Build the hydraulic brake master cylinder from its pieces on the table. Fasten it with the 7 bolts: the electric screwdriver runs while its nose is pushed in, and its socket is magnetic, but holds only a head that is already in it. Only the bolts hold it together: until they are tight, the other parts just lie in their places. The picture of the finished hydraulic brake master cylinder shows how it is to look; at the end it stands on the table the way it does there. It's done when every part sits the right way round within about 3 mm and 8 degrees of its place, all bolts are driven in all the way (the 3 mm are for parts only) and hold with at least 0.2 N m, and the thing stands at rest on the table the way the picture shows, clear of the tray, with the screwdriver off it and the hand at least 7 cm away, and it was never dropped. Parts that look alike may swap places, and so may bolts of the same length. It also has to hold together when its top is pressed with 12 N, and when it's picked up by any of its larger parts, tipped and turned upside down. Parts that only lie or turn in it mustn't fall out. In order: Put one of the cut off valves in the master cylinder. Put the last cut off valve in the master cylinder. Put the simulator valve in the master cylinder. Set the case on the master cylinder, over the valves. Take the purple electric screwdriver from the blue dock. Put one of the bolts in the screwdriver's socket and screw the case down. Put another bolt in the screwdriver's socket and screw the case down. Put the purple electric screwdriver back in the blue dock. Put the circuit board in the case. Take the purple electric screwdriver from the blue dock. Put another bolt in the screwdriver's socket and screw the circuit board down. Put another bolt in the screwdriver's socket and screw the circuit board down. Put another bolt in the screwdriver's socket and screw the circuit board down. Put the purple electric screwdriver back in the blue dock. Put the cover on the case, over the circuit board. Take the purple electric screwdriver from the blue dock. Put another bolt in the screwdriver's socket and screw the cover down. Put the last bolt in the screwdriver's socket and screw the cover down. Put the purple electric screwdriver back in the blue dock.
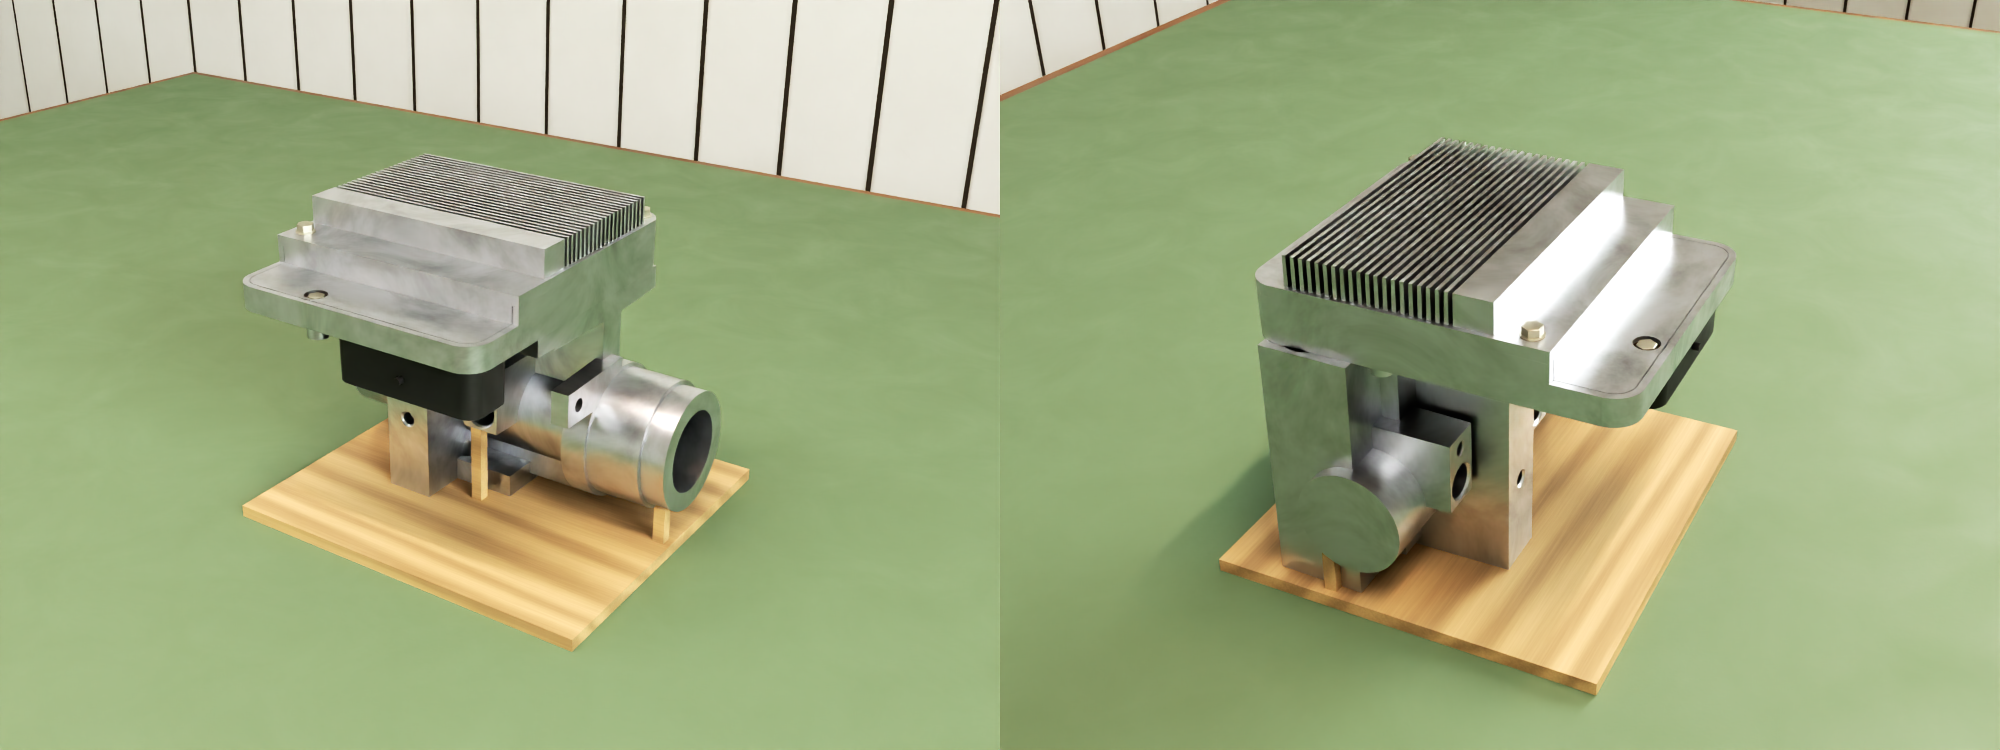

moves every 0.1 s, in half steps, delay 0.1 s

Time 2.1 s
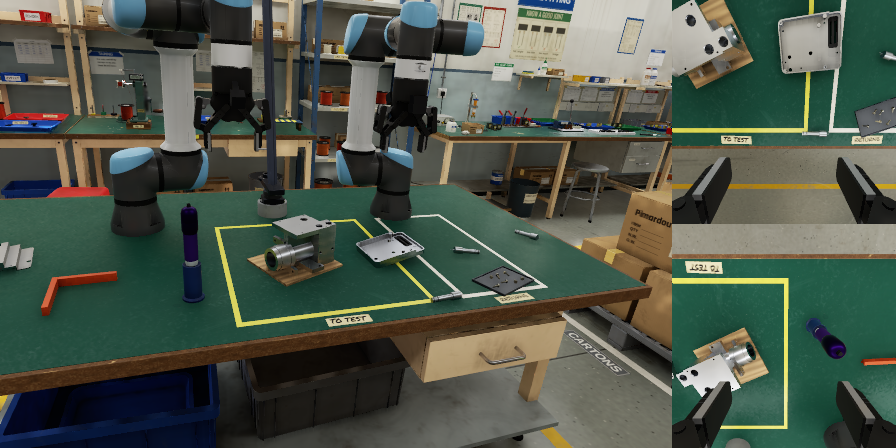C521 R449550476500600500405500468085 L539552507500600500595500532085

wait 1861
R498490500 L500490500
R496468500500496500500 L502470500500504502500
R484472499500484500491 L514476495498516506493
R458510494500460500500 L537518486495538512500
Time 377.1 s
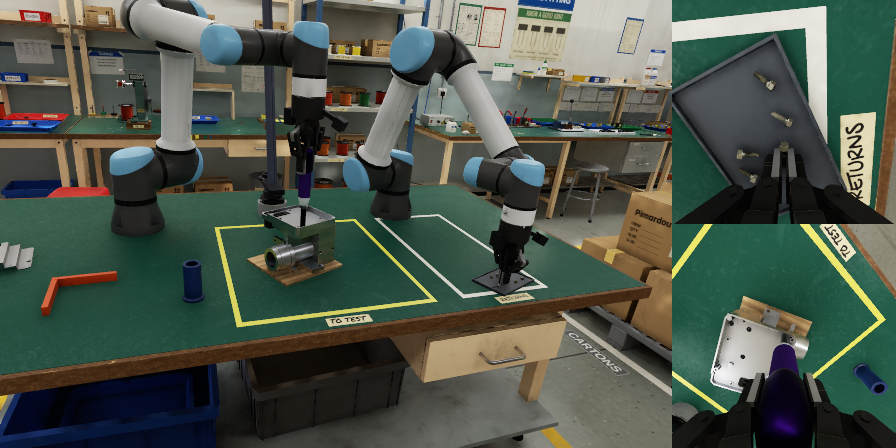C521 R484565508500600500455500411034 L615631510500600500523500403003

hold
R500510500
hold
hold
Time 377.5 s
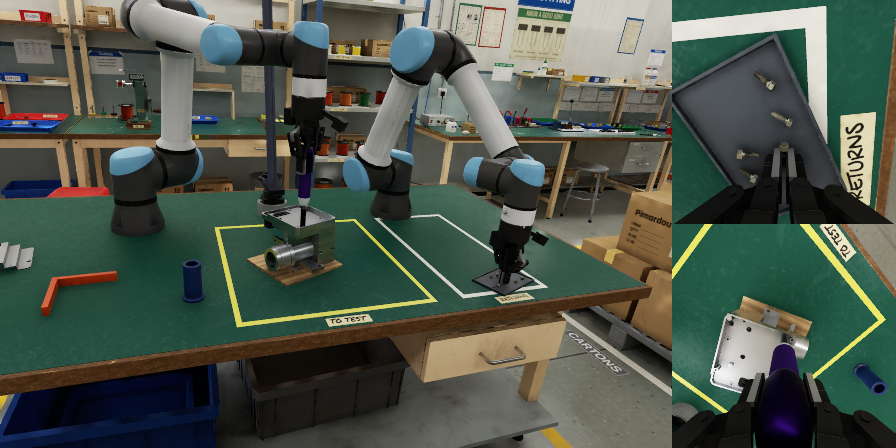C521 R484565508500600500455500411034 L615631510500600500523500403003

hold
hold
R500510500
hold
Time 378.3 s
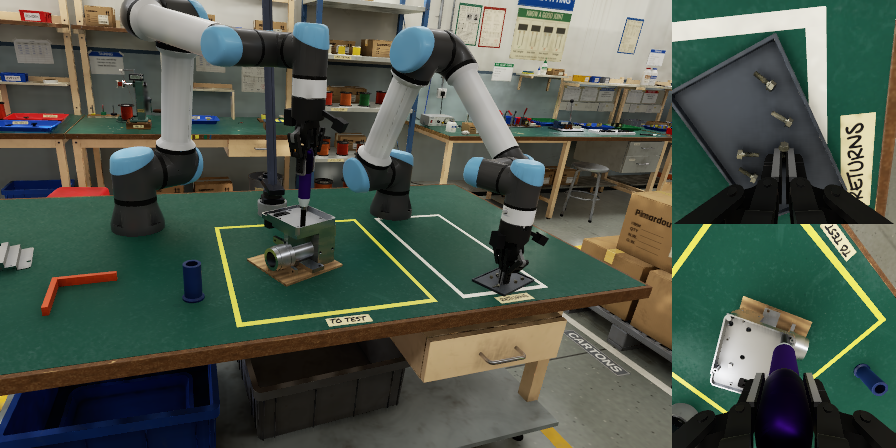C521 R484565508500600500455500411034 L615631510500600500523500403003

hold
hold
hold
hold
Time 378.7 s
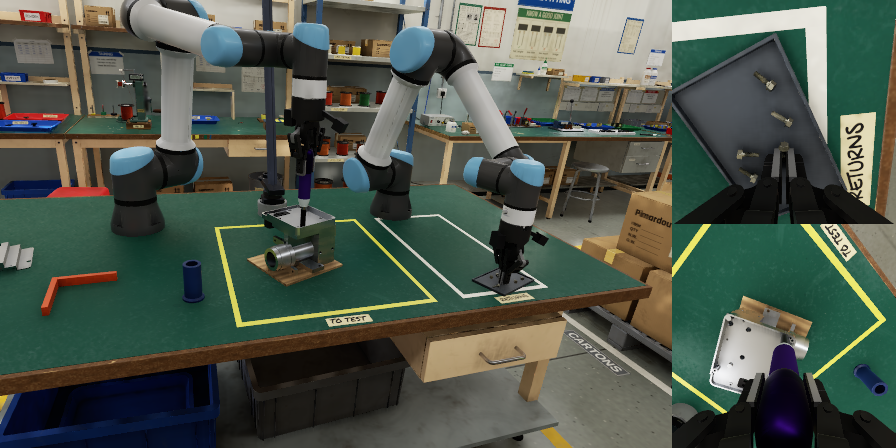C521 R484565508500600500455500410034 L615631510500600500523500403003

hold
hold
hold
hold
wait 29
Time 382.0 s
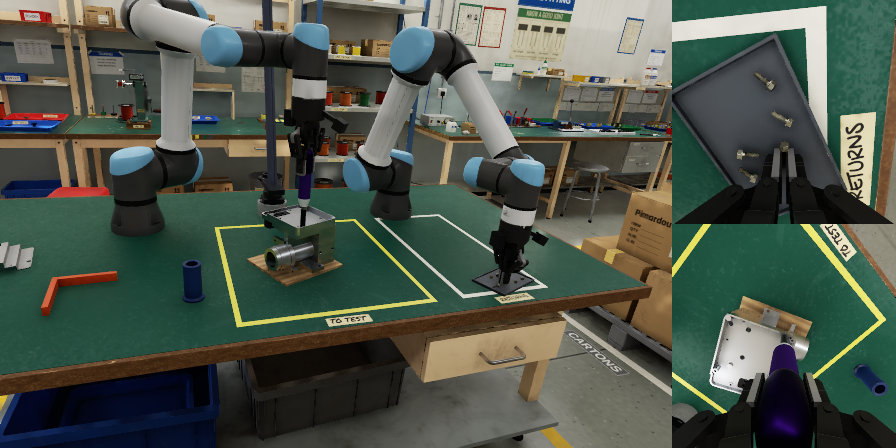C521 R484565508500600500455500411034 L615631510500600500523500403003

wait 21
R498508500 L500500500
R500490500 L496480500500496500500
R502468502500500498500 L488458499500490502500
R502452508499500484500 L468448500502472508500
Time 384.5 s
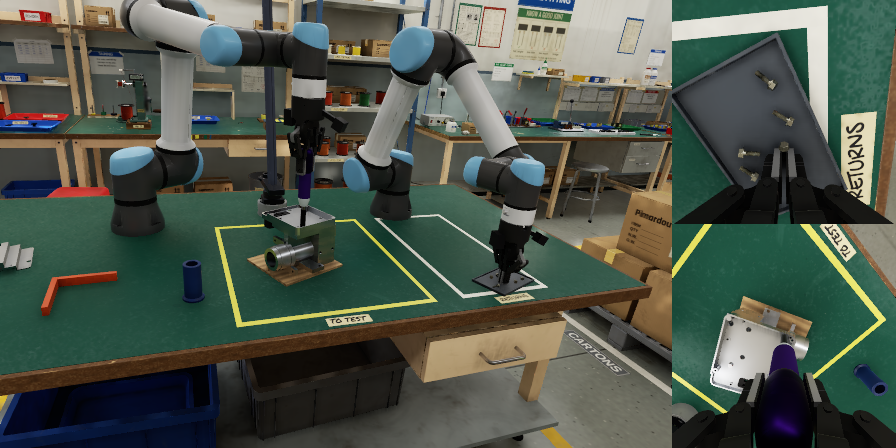C521 R484564508500600500455500411034 L615629510500600500524500403003

R503446514498500468500 L446456503505450512500
R507462518494500452500 L434462503507440514500
R509486520493500446500 L434470503507440516500
R509496522493500440500 L434472501509438516500
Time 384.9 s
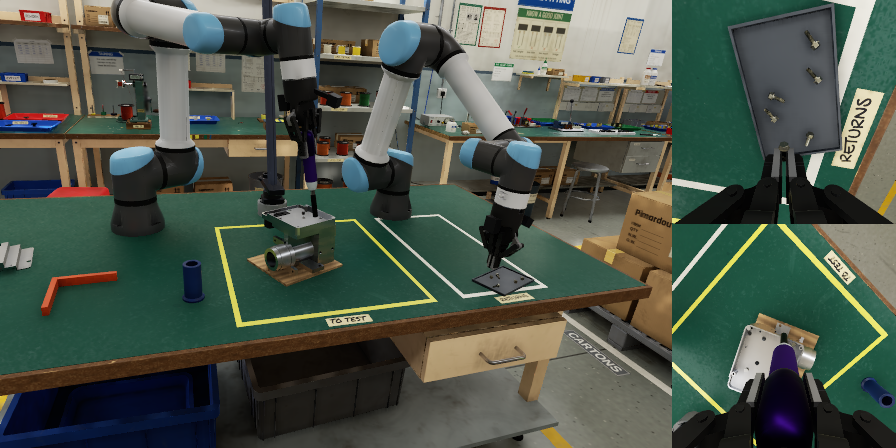C521 R485555511521598498456508410034 L605619511493600501554505416003

R509498522493500438500 L430472500511436517500
R515506523493500442500 L432474501513438517500
R521512521493500446500 L432474501515440517500
R525520513496500466500 L434476501517440515500
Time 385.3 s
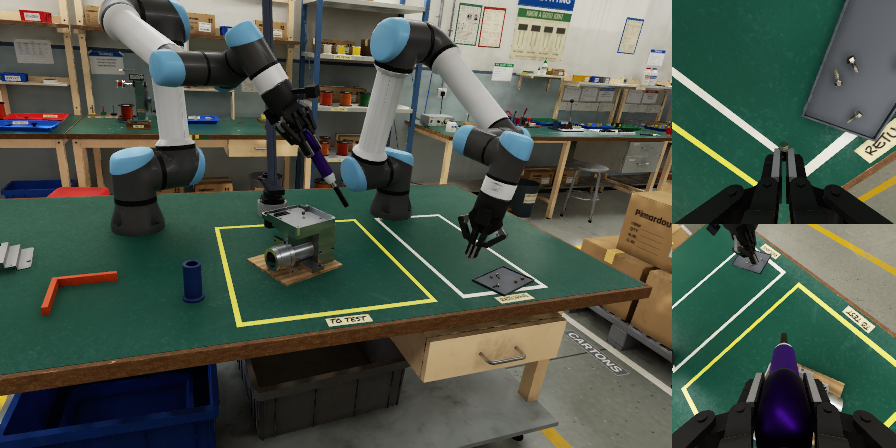C521 R488555516561579493463521410034 L590613511481598502585518450003

R526524505499500486500 L432476501517440515500
R518516499 L434476501519442515500
L436478503521440515500
L434478503523442515500
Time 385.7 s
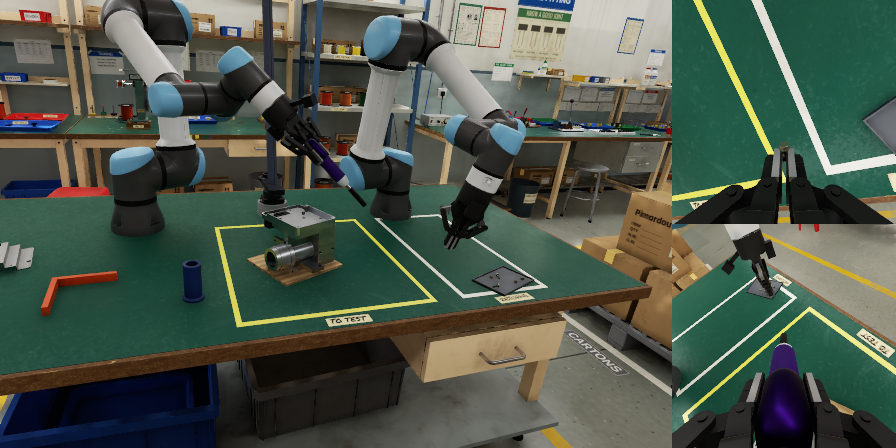C521 R493560517572569492466525409034 L575608511469595504595531495003

R498498500500500498500 L434478505525442515500
L432476505527442513500
L432476505527444513500
L436476503529446514500
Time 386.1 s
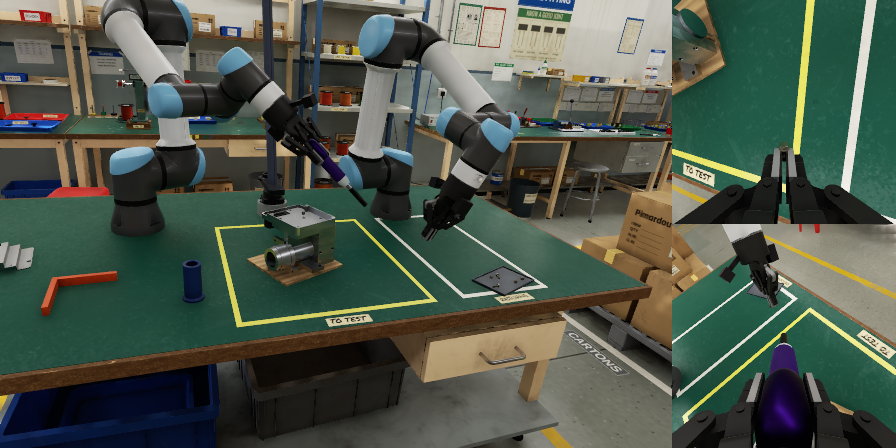C521 R493560517573568492466525409034 L560603512458591505583536543003

L434474503531444514500
L434474503533446514500
L434474503535448514500
L436474503535450514500
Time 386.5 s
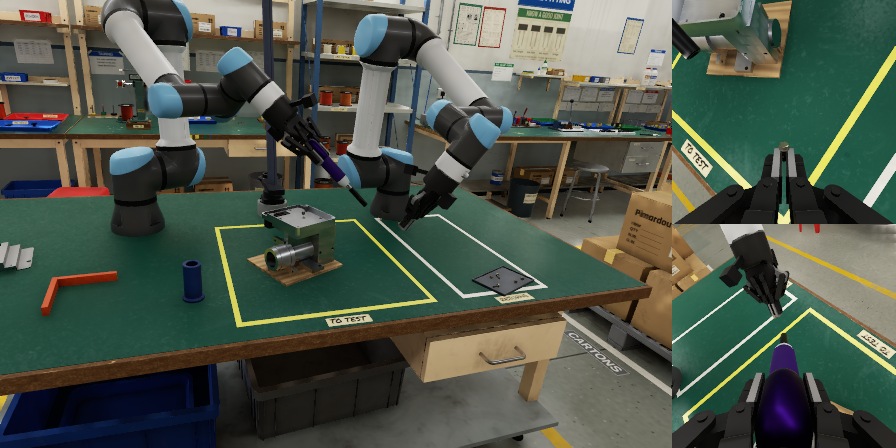C521 R493560517573568492466525409034 L546597513448585506554527580003

L436474503535450512500
L444480503534456510500
L456486502528468509500
L476492501516482507500
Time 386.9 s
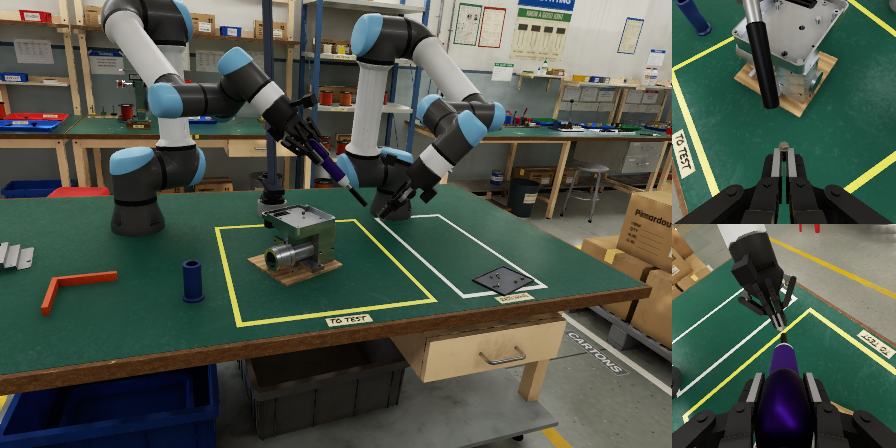C521 R493560517573568492466525409034 L532592514439579507519507598003

hold
hold
hold
hold
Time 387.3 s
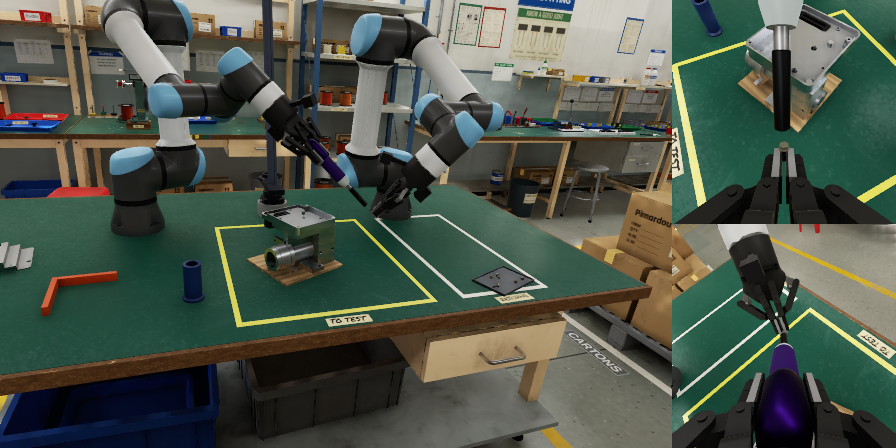C521 R493560517573568492466525409034 L529591514436577507511500599003

L500500500
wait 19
R504502500
R510508501
R510510501
R508508498 L500498500
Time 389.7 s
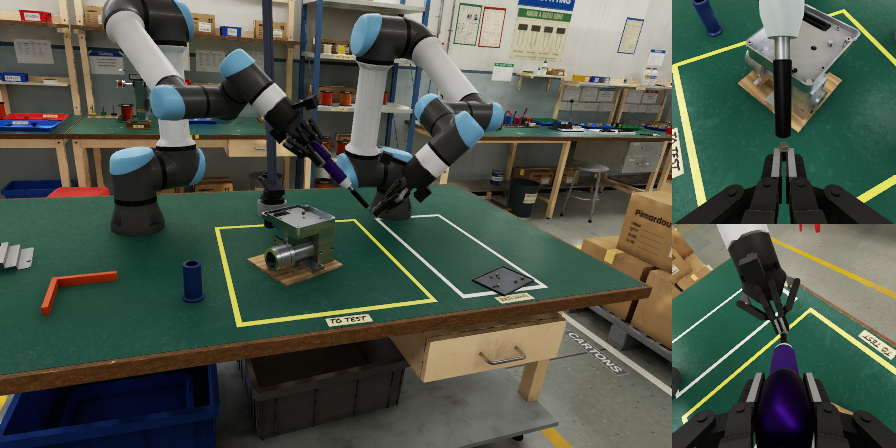C521 R494561517573568492466525409034 L529591514436577507511500599003

R508506498
R508506498
R508504500
R510506501
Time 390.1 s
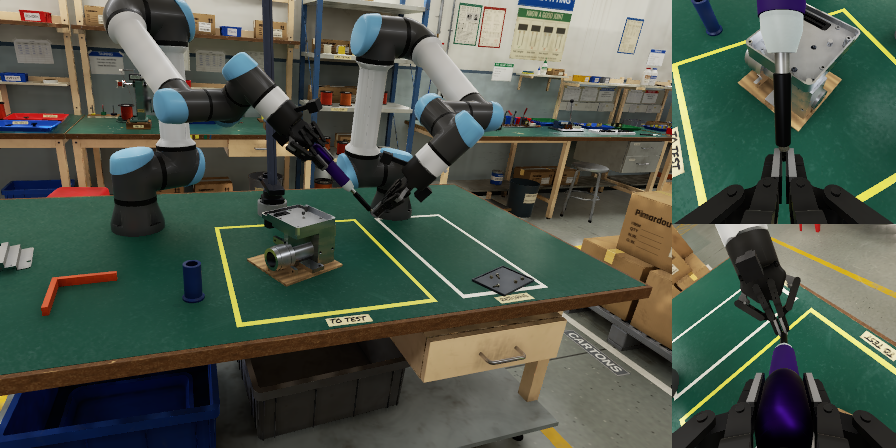C521 R495562517573568492466525409034 L529591514437577507512500599003

R510508501
R508508500
R506508500
hold
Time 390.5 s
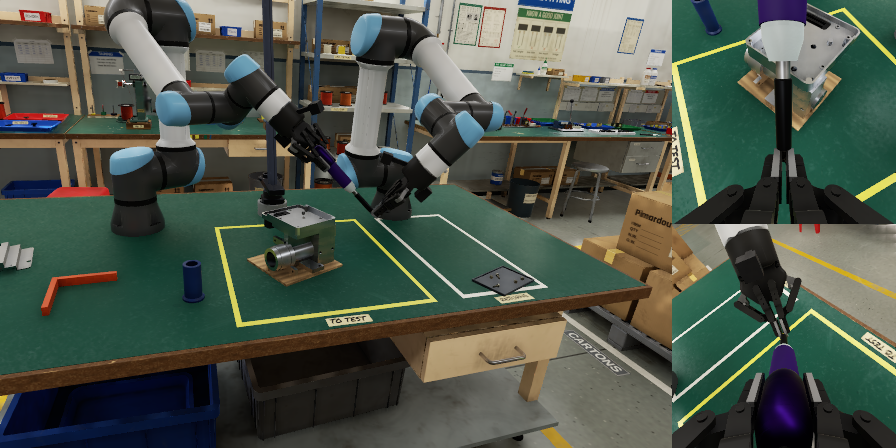C521 R497563517573568491466525409034 L529591514437577507512500599003

hold
hold
R500502500
R498500500
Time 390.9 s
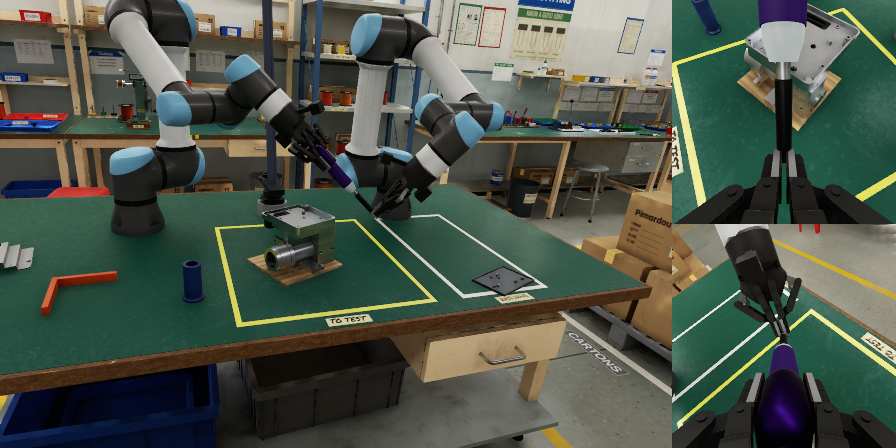C521 R497563517573568491466525409034 L529591514437577508512500599003

R498500502
R500500502
hold
hold
hold
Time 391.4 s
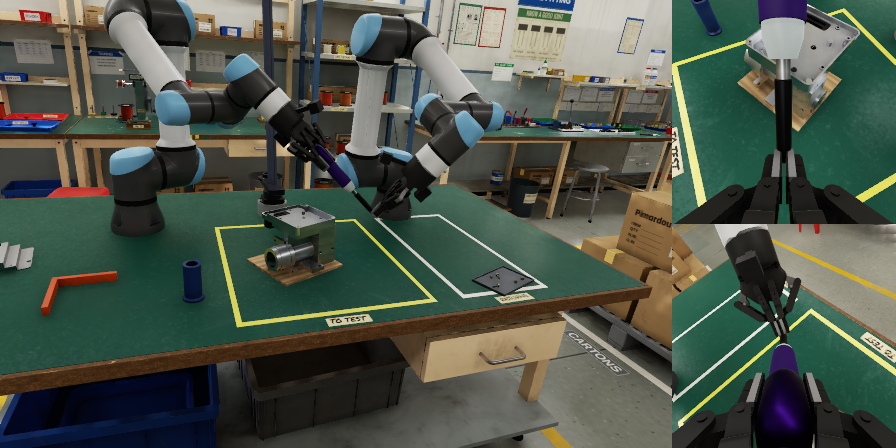C521 R496563517573568491466525409034 L529591514436577507512500599002

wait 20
L498500500500500500514
L498500500500500500505
hold
hold
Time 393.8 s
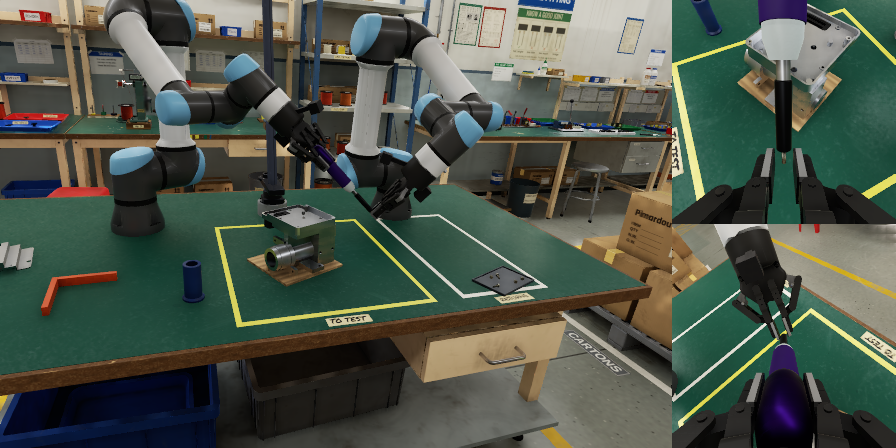C521 R496563517573568492466525409034 L529591514437577507511500599016

R500500500
hold
R496496500 L504498500
R484482503502500504500 L524492497496504498500
R476466505501500514500 L548490496490510495500
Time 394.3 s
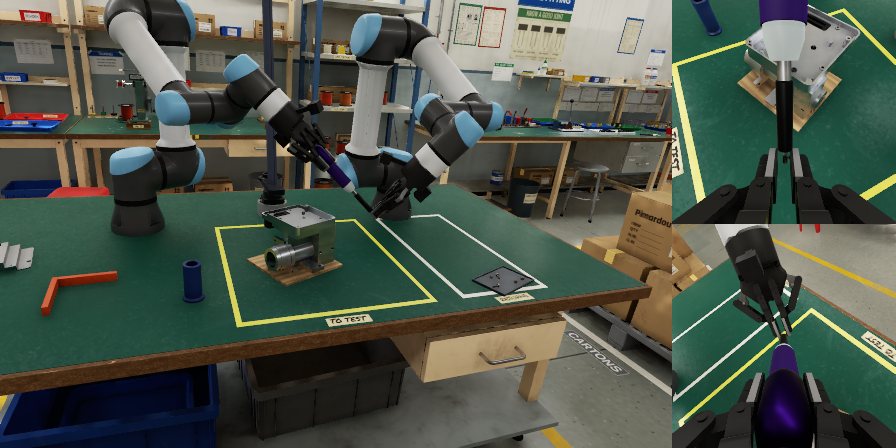C521 R496563517573568492466525409034 L529591514436577507512500599011

R488462505502500534500 L572506498483522489500
R504466508505500552500 L588524500477530483500
R511470511507500560500 L598534503475536481500
R515472513507500562500 L598536503475538479500
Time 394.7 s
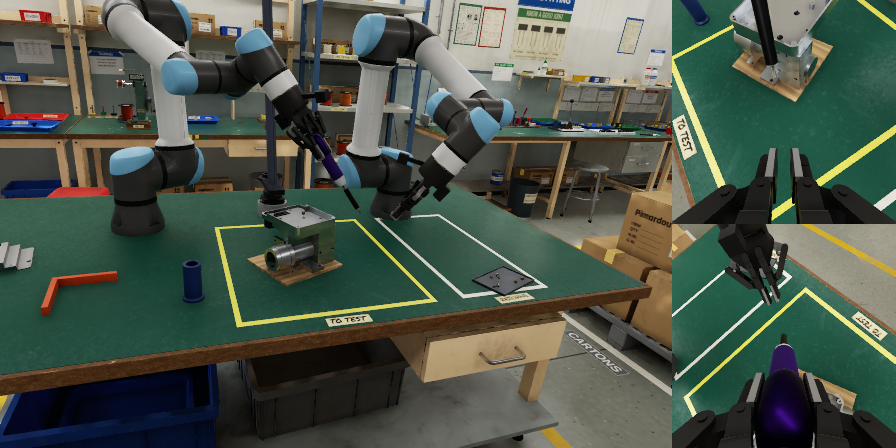C521 R494557519554584494461519410034 L544592513444582506526511596011

R517478513507500562500 L598538501475538477500
R517486511507500556500 L598538499477540477500
R514506505506500540500 L598540501479542477500
R508520500503500520500 L594538501481542477500
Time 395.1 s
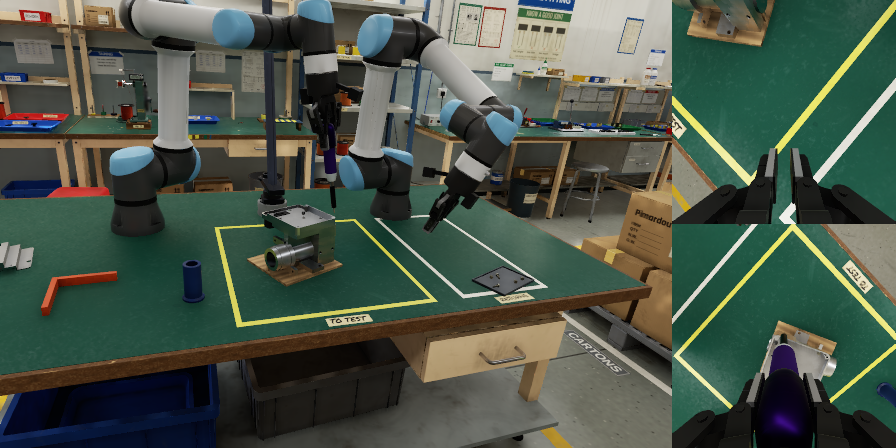C521 R497552521511599499455504411034 L565600514458591505555521581011

R504516500502500508500 L594538501483542475500
R502504500500500502500 L594536501485542475500
L592536501487542477500
L586536500489540477500
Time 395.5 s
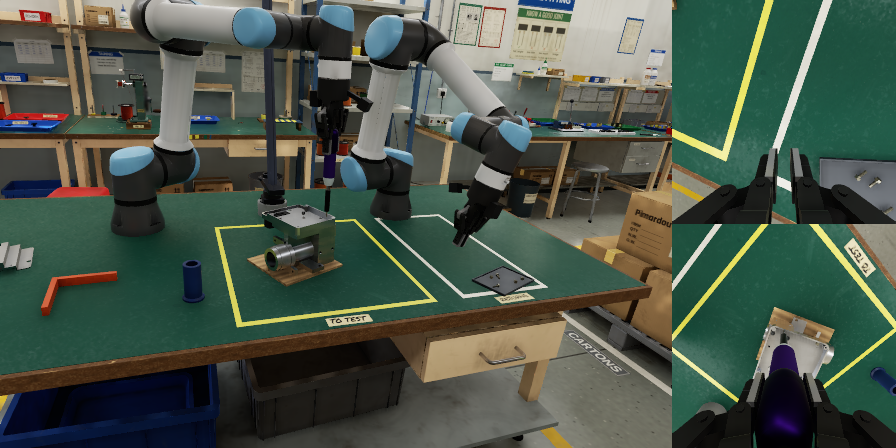C521 R498555521501600500455501411034 L586608514475597503580519556011

L584538502491538478500
L578536502491538478500
R502498500 L576538502493536480500
L566538501495530482500
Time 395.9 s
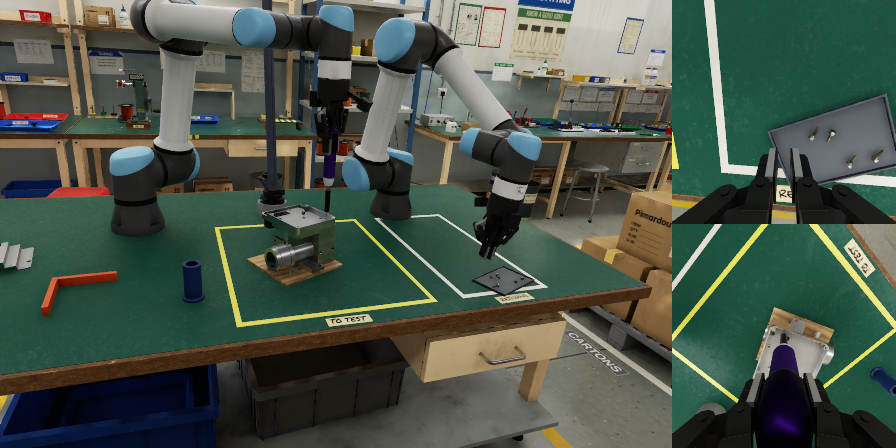C521 R498555521501600500455501411034 L605616515490600501595509529011

L542540502499518488500
L520538503498510492500
L506524502
hold
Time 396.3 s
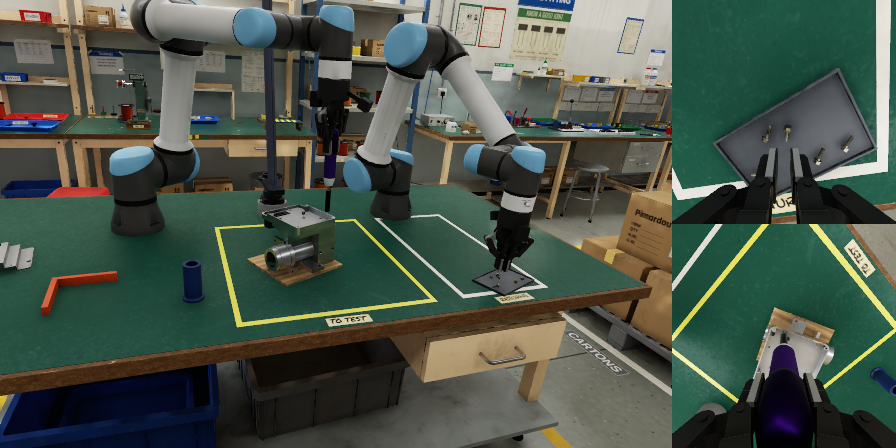C521 R498555521501600500455501411034 L615625515499600500599501513011

hold
hold
hold
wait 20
R498504500
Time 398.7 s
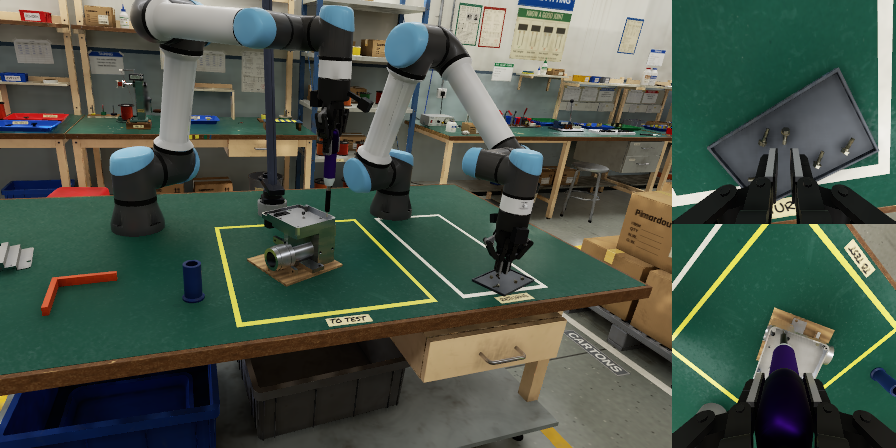C521 R498555521501600500455501411034 L615626515500600500599500513011

R498514500
R500520500
R500520500
R500514500
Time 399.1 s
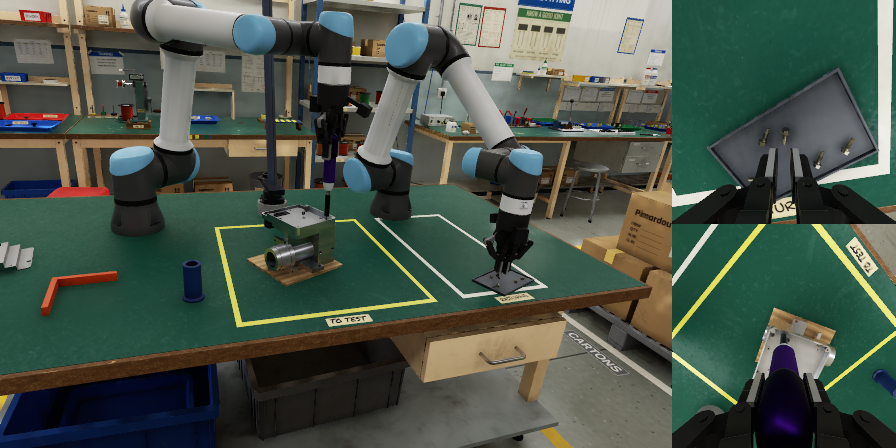C521 R498559521501600500455501411034 L615626515500600500599500513011

hold
hold
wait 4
R500500500
R500502502
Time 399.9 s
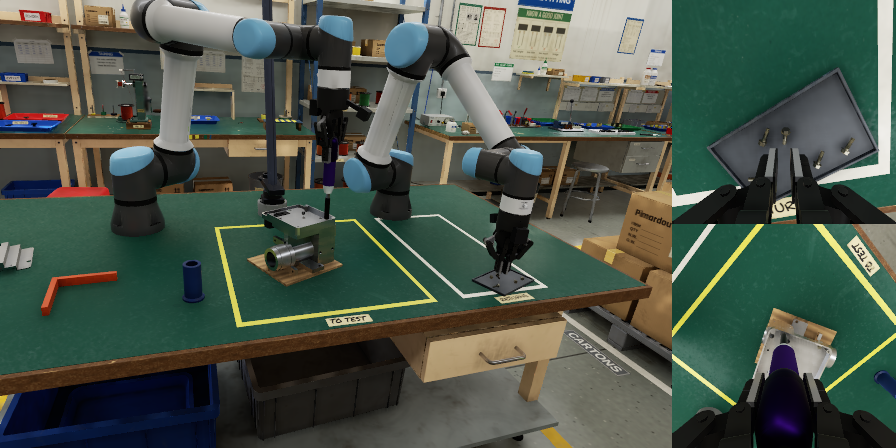C521 R498560521501600500455501411034 L615626515500600500599500513011

R500504502
R500504500
R500498500
hold
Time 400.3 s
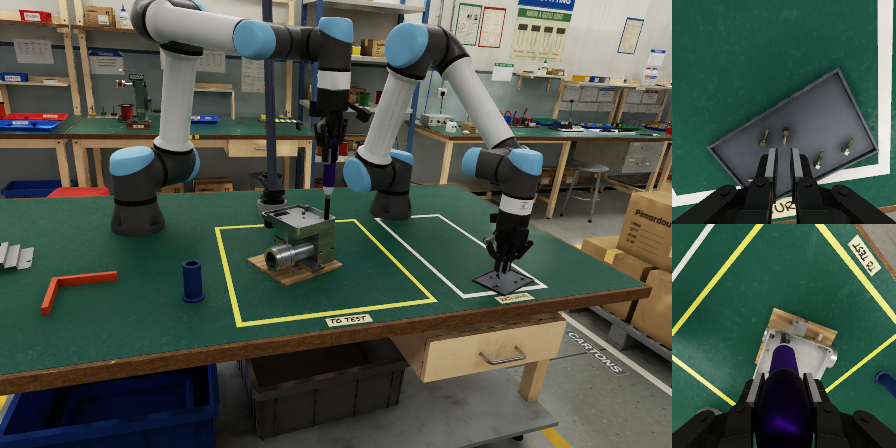C521 R498561522501600500455501411034 L615626515500600500599500513011

hold
hold
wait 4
R500498498
R500500496
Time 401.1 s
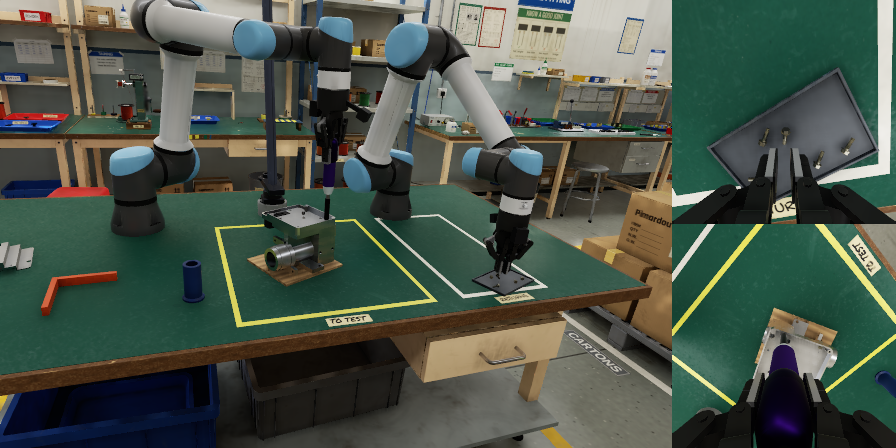C521 R498561522501600500455501411034 L615626515500600500599500513011

hold
R500502500
hold
R500500502
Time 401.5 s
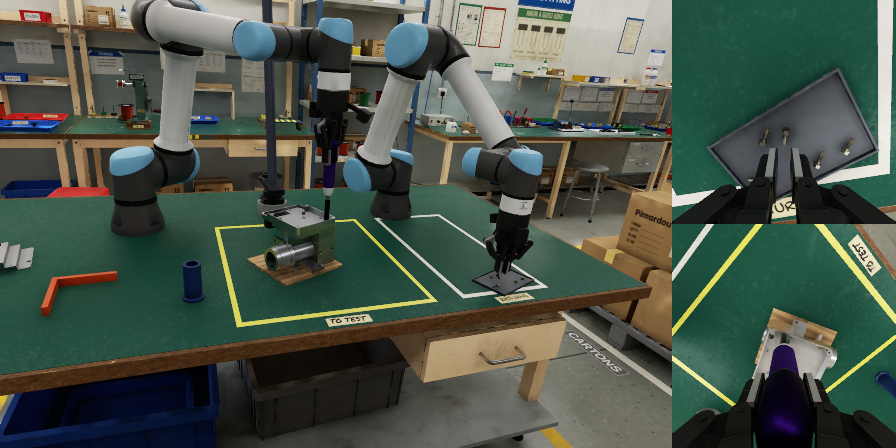C521 R498562521501600500455501411034 L615626515500600500599500513011

R500500502
R498502502
hold
R498500498
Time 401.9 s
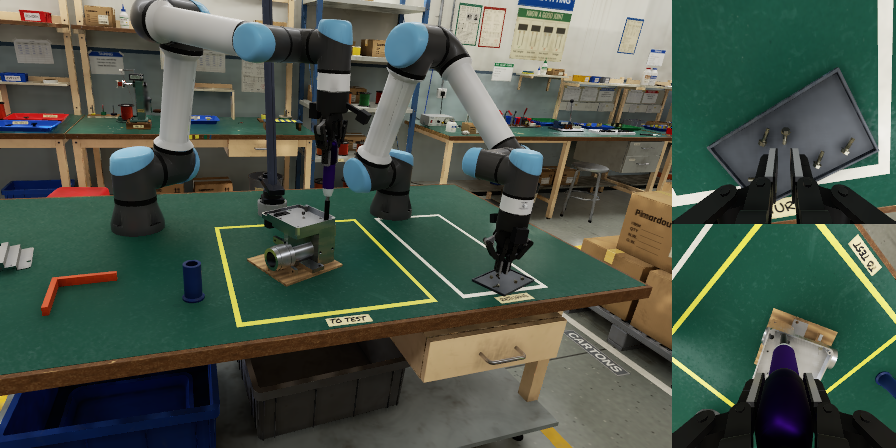C521 R498562522502600500455501411034 L615626515500600500599500513011

R500500496
R500502496500500502500
R502502498
R502502500
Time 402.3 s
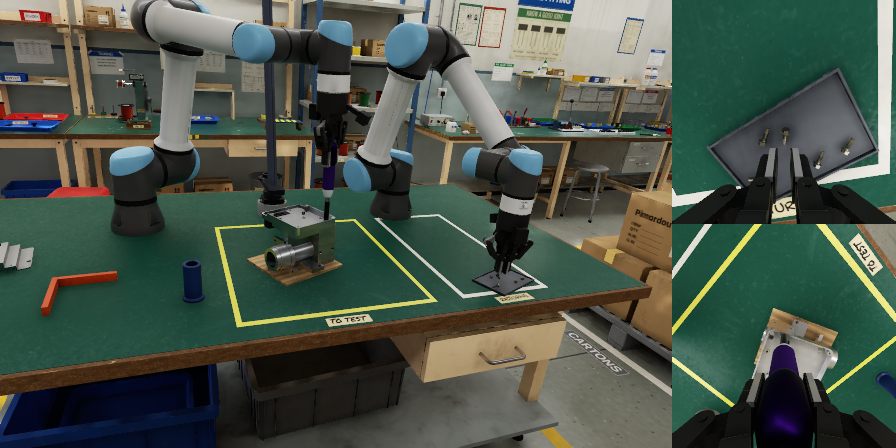C521 R498563521501600501455501411034 L615626515500600500599500513011

R500500502
hold
hold
hold
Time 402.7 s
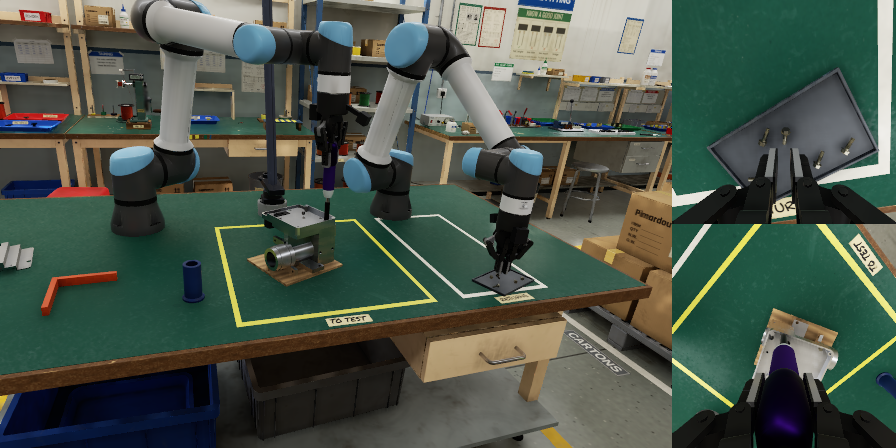C521 R498563521501600500455501411034 L615626515500600500599500513011

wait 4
R500504500
R500506500
R500508500
R498508500
R498508500
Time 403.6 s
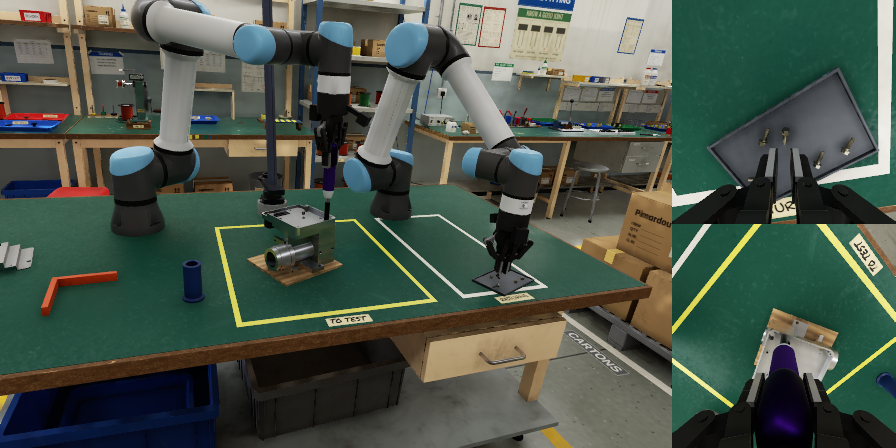C521 R498563521501600500455501411034 L615626515500600500599500513011

R500508500
hold
R500510500
hold
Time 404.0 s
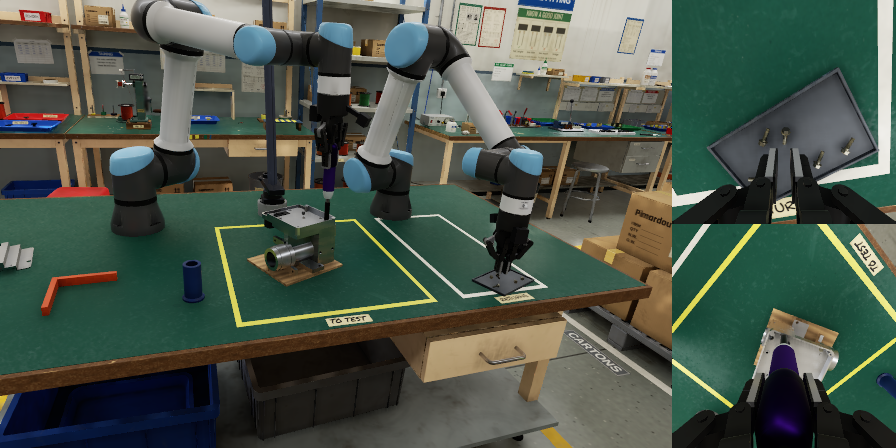C521 R498564521501600500455501411034 L615626515500600500599500513011

hold
R498508500
R498510500
hold
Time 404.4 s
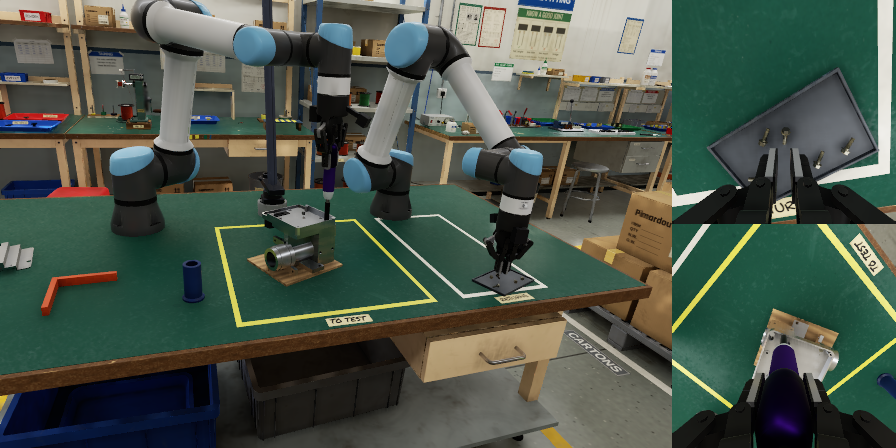C521 R498564521502600500455501411034 L615626515500600500599500513011

R500510500
hold
hold
hold
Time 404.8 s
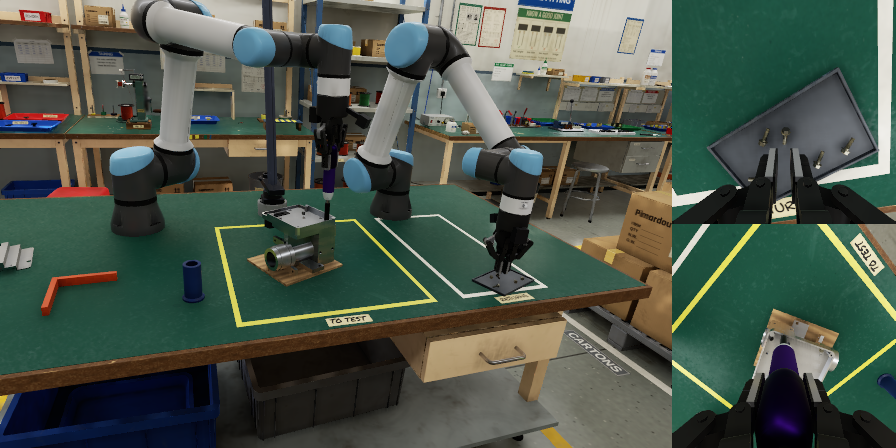C521 R498564521501600500455501411034 L615626515500600500599500513011

R498510500
R498510500
hold
R500510500
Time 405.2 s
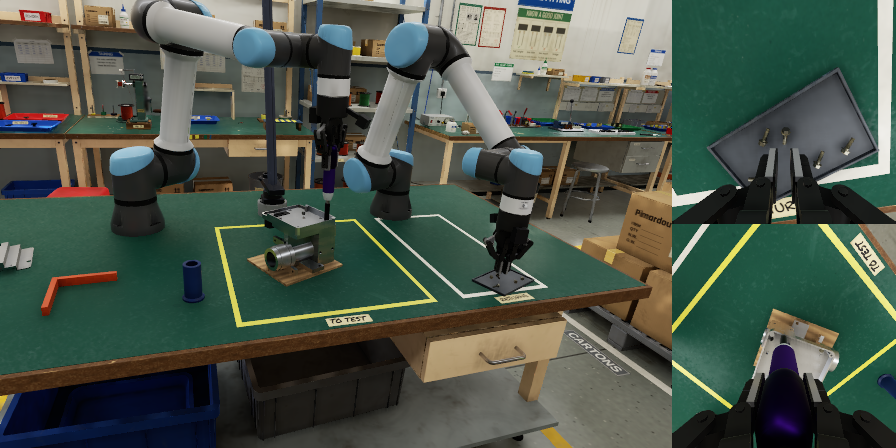C521 R498565521502600500455501411034 L615626515500600500599500513011

R500510500
hold
hold
R498510500
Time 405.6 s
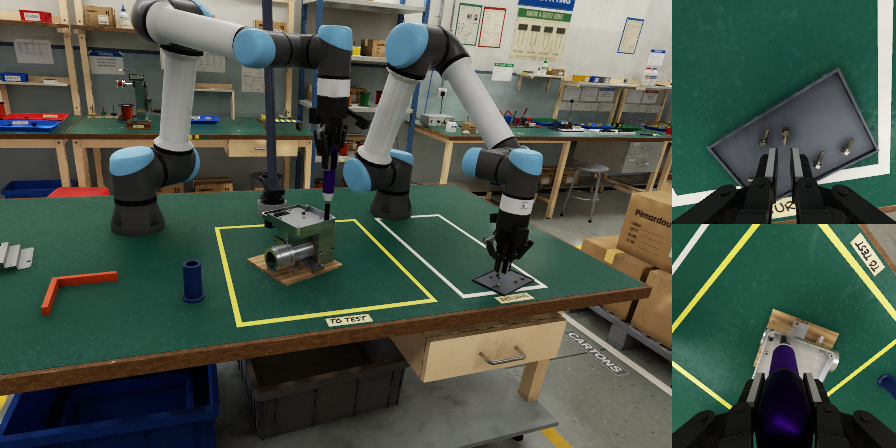C521 R498565521502600500455501411034 L615626515500600500599500513011

hold
R500510500
R500510500
hold
